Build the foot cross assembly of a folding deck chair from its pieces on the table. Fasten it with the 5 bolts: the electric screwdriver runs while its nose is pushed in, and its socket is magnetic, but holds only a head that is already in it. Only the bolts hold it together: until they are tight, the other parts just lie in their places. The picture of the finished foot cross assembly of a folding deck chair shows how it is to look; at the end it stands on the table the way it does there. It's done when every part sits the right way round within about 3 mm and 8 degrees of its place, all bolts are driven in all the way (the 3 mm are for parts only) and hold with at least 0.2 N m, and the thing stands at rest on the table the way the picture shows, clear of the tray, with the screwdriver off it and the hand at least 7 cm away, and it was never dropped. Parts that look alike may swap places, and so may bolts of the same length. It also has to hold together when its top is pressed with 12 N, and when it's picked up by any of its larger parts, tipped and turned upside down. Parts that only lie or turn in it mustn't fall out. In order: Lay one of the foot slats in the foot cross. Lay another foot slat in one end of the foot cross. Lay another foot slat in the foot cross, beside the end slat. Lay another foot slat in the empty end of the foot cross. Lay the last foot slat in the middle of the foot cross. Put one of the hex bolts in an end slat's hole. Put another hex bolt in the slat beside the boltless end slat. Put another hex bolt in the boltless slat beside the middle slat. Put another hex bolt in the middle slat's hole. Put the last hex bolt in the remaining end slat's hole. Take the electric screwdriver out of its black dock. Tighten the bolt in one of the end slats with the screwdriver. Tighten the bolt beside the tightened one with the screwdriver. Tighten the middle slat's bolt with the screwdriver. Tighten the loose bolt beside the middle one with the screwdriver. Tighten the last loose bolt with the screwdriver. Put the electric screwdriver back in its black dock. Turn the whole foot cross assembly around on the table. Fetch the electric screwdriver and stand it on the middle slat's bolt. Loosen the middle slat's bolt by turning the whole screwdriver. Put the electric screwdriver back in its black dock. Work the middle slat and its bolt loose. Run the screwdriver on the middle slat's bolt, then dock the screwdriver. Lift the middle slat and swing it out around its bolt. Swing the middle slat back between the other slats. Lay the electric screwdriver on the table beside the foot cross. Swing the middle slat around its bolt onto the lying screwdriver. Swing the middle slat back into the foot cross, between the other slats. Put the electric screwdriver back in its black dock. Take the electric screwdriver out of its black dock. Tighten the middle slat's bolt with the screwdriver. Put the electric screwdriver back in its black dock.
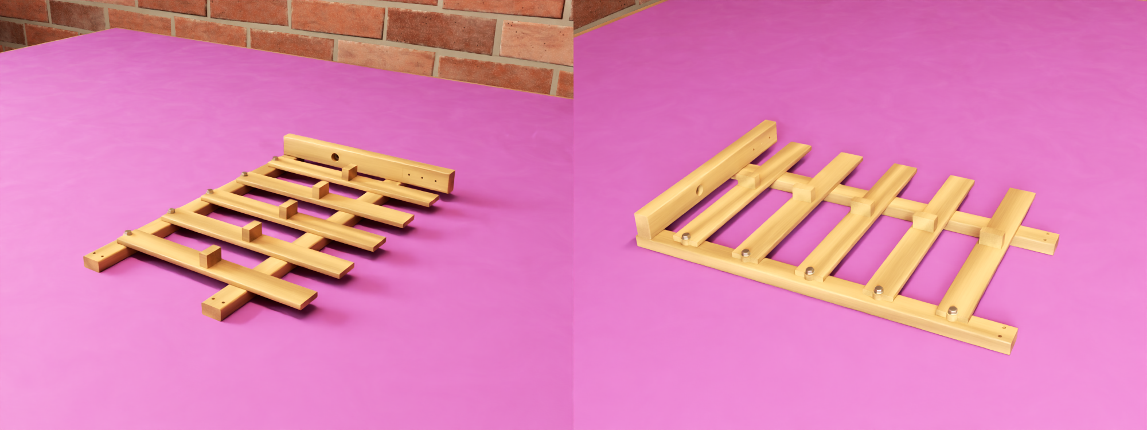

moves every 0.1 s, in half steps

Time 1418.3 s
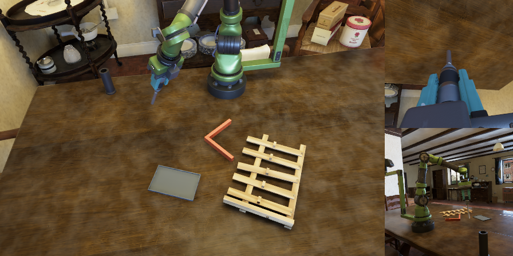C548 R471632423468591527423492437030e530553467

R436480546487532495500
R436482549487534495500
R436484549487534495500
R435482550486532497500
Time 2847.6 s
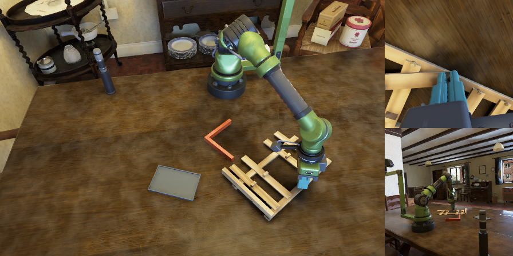C548 R582679352509599488476491403006e534587413

hold
hold
hold
hold
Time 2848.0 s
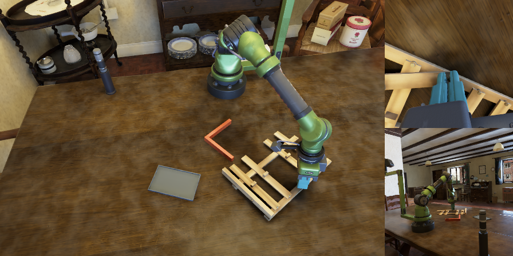C548 R582679352509599488476491403006e534587413

hold
hold
hold
hold
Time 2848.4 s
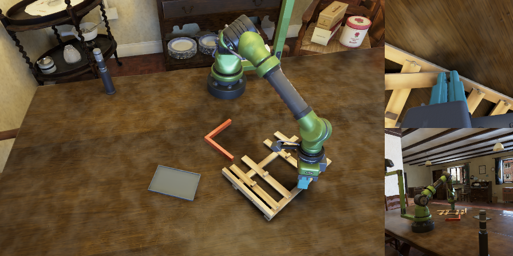C548 R582679352509599488476491403006e534587413

hold
hold
hold
hold
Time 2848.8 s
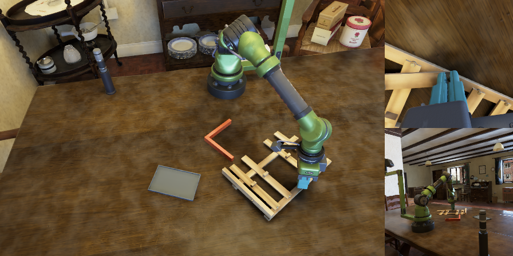C548 R582679352509599488476491403006e534587413

hold
hold
hold
hold
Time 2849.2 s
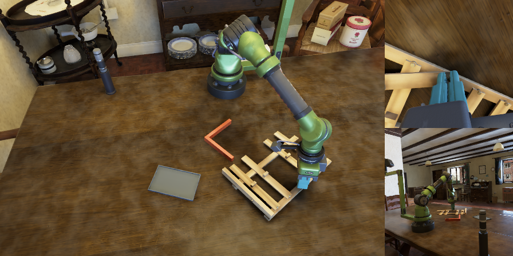C548 R582679352509599488476491403006e534587413

hold
hold
hold
hold
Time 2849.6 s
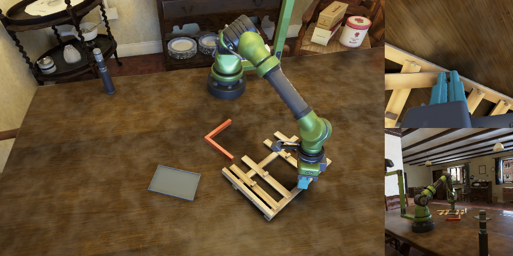C548 R582679352509599488476491403006e534587413

hold
hold
hold
hold
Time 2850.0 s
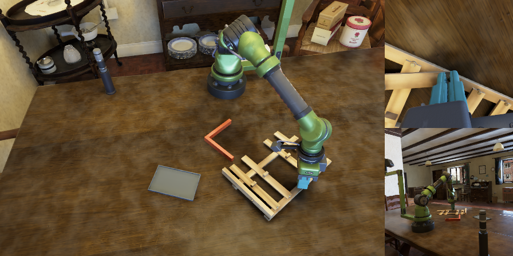C548 R582679352509599488476491403006e534587413

hold
hold
hold
hold
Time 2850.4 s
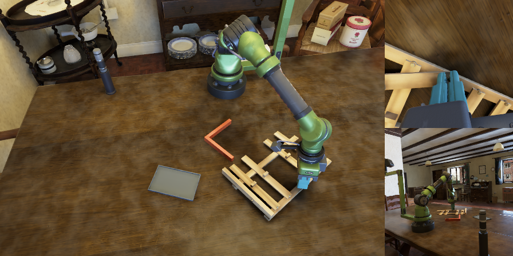C548 R582679352509599488476491403006e534587413

hold
hold
hold
hold
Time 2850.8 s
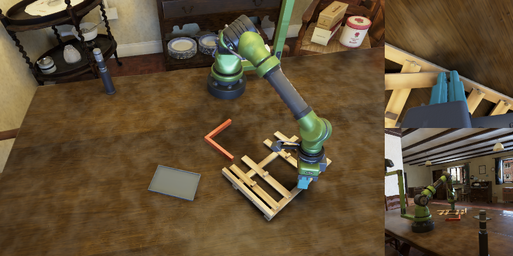C548 R582679352509599488476491403006e534587413

hold
hold
hold
hold
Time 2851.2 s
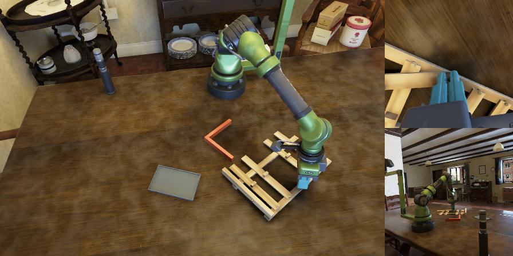C548 R582679352509599488476491403006e534587413

hold
hold
hold
hold
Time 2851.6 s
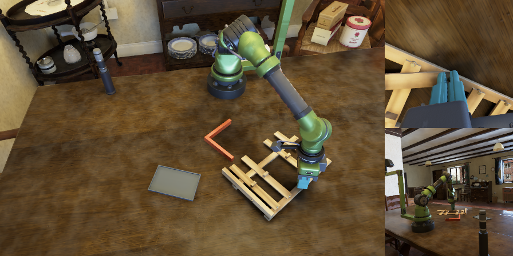C548 R582679352509599488476491403006e534587413

hold
hold
hold
hold
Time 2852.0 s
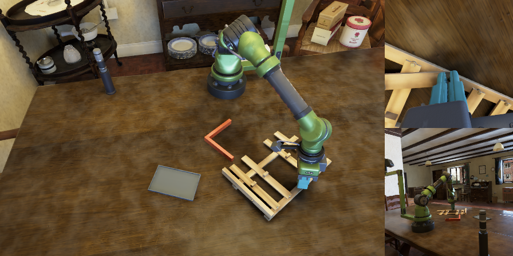C548 R582679352509599488476491403006e534587413

hold
hold
hold
hold
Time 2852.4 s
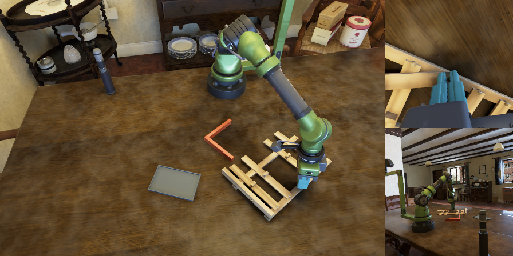C548 R582679352509599488476491403006e534587413

hold
hold
hold
hold
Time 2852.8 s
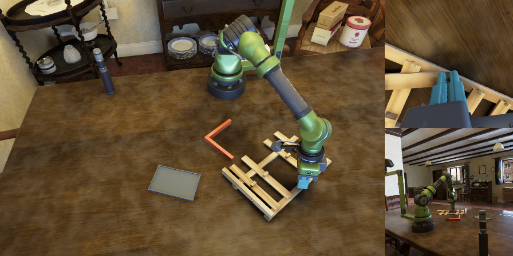C548 R582679352509599488476491403006e534587413

hold
hold
hold
hold
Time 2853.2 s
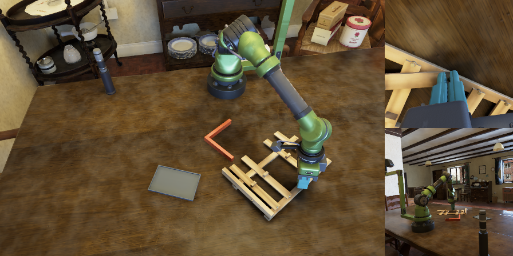C548 R582679352509599488476491403006e534587413

hold
hold
hold
hold
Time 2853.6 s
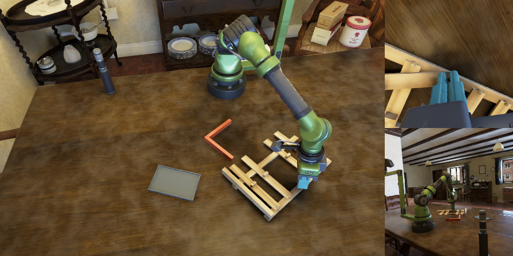C548 R582679352509599488476491403006e534587413

hold
hold
hold
hold
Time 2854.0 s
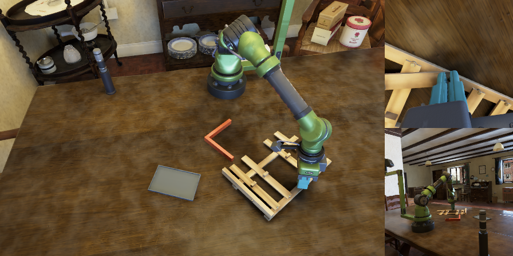C548 R582679352509599488476491403006e534587413

hold
hold
hold
hold
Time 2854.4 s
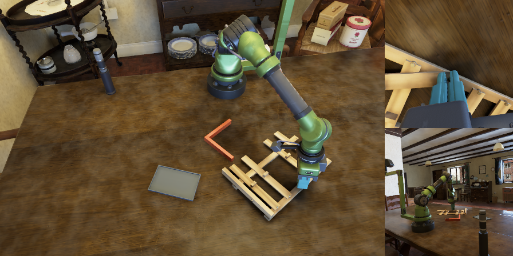C548 R582679352509599488476491403006e534587413

hold
hold
hold
hold
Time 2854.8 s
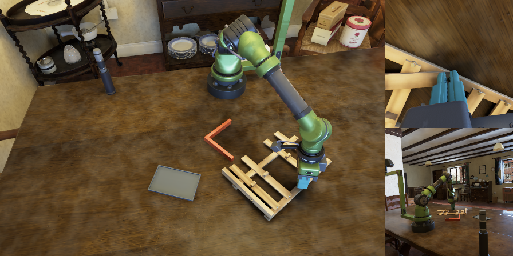C548 R582679352509599488476491403006e534587413

hold
hold
hold
hold
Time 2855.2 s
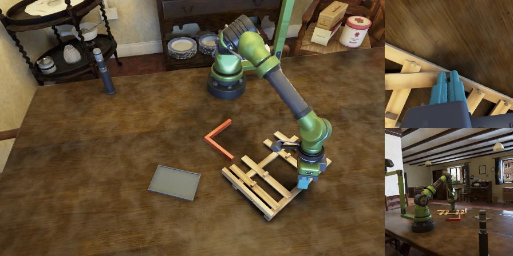C548 R582679352509599488476491403006e534587413

hold
hold
hold
hold
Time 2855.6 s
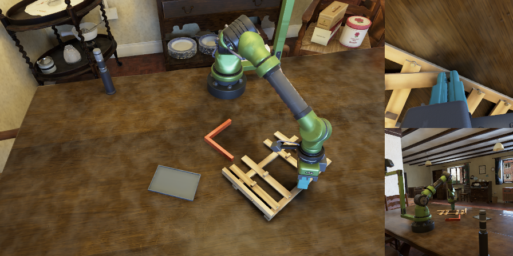C548 R582679352509599488476491403006e534587413

hold
hold
hold
hold
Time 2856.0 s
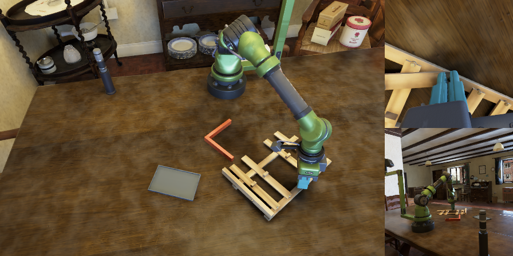C548 R582679352509599488476491403006e534587413

hold
hold
hold
hold
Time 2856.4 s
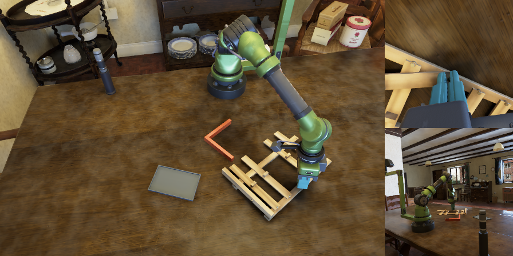C548 R582679352509599488476491403006e534587413

hold
hold
hold
hold
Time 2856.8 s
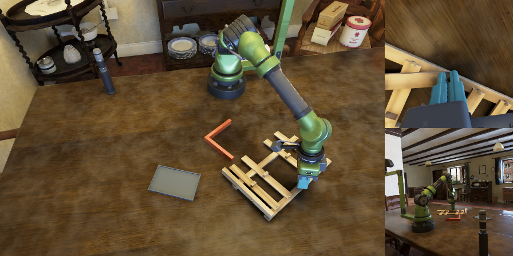C548 R582679352509599488476491403006e533587413

hold
hold
hold
hold
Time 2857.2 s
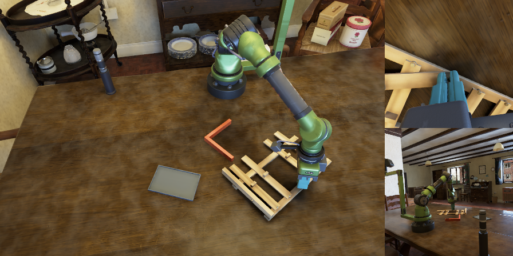C548 R582679352509599488476491403006e533587413

hold
hold
hold
hold
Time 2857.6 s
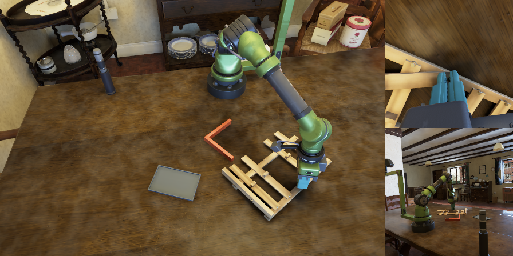C548 R582679352509599488476491403006e533587413

hold
hold
hold
hold
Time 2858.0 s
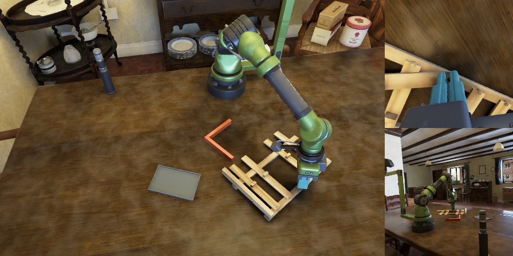C548 R582679352509599488476491403006e534587413

hold
hold
hold
hold
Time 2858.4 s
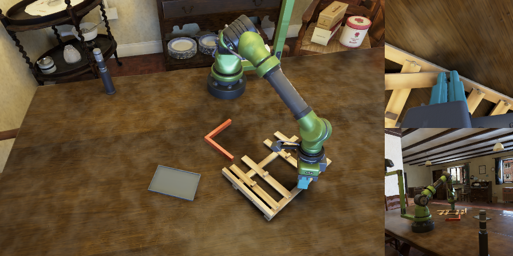C548 R582679352509599488476491403006e533587413

hold
hold
hold
hold
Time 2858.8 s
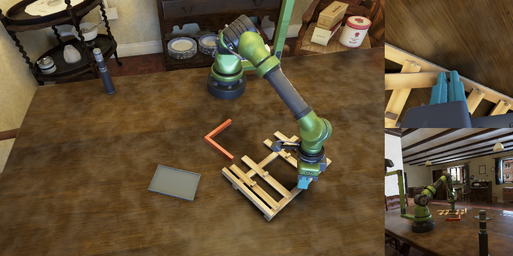C548 R582679352509599488476491403006e533587413

hold
hold
hold
R500500500499500499515
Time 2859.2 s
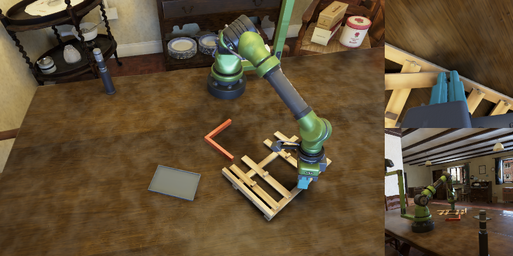C548 R582679352509599488476491403006e533587413

R500500500499500499510
hold
hold
hold
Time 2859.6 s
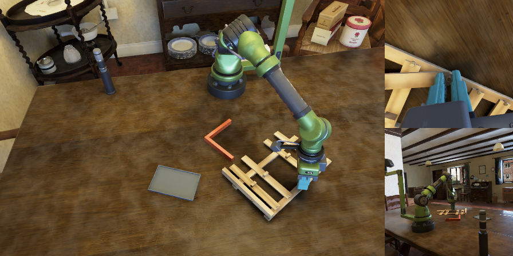C548 R582679352509599487476490404016e533587413

hold
hold
hold
hold
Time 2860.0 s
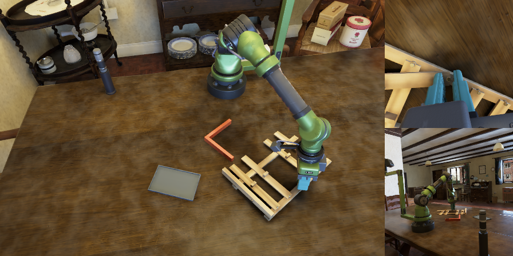C548 R582679352510599487476490403016e533587413

hold
hold
hold
hold
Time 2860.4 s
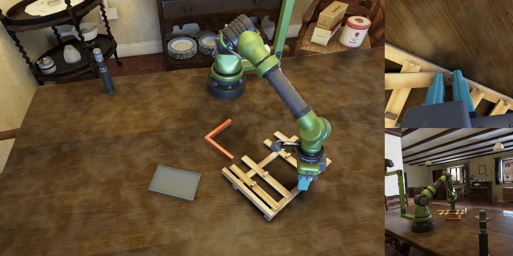C548 R582679352510599487476490403015e533587413

hold
hold
hold
hold
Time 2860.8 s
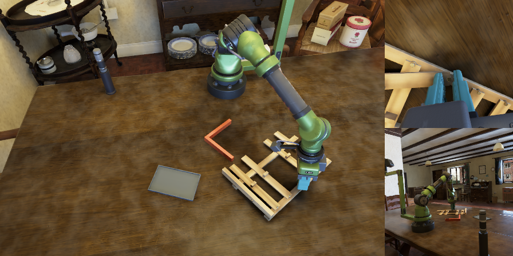C548 R582679352510599487476490403015e533587413

hold
hold
hold
hold
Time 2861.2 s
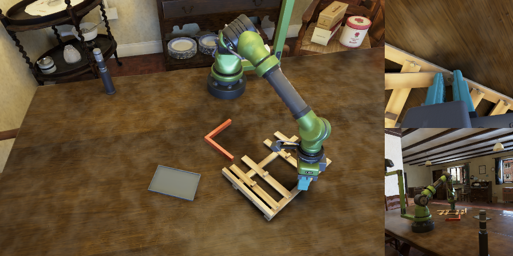C548 R582679352510599488476490403015e533587413

hold
hold
hold
R500500500
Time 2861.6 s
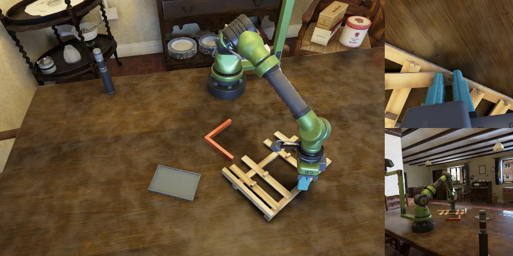C548 R582679352510599488476490403015e533587413

R500496500
R497492500e492500500
R499490499
hold
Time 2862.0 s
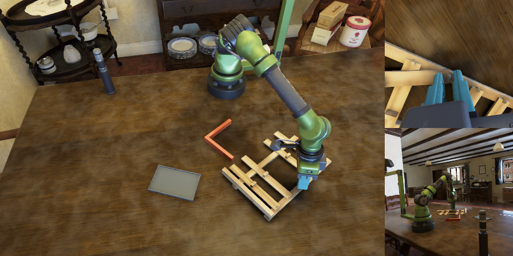C548 R582678352510599488476490403016e532586413

R501496499500498500500
R500496500500496500500
R500498500501494501500
R500500500501490501500
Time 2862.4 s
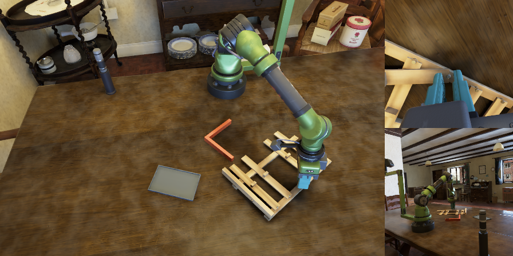C548 R582677352510599488478491403016e532586413

R503500500500484503500
R500500500500480503500
R500500500501478504500
R500500500501476504500
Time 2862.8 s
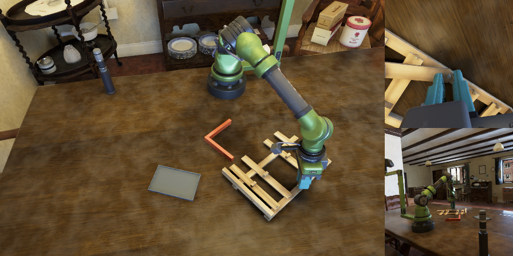C548 R582677352509599490493491401016e532588413

R503500500501472504500
R500500500501468504500
R501500501503466503500
R500500500503466506500
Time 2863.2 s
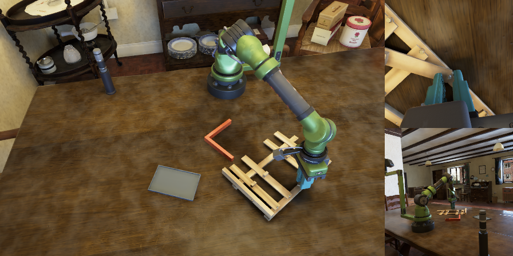C548 R582677352508599494517492402016e532589412

R500500500503466506500
R500500500503466506500
R500500500501466504500
R500500500501466504500
